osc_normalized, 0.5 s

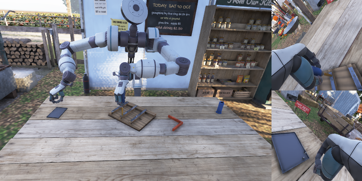R 415 -653 33, 2 -4 -100, 40 -91 4, 0, tips 24 51 133, 28 66 136, 9 55 81. L 621 -100 155, -4 21 -98, -92 38 12, 22, tips 21 -31 153, 34 -74 154, 9 -72 154. Base. Camera 1658 -118 750, -90 10 -43, 9 100 5

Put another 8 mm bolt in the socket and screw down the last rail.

[0.000, 0.000, 0.000, 0.000, 0.000, 0.000, 1.00, 0.000, 0.000, 0.000, 0.000, 0.000, 0.000, 0.000, 0.000, 0.000, 0.006, 0.000, 0.026, 0.002, 0.001, -0.123, 0.89, 0.000, 0.000, 0.000, 0.000, 0.000, 0.000, 0.000, 0.000, 0.000, 0.000, 0.000, 0.000]
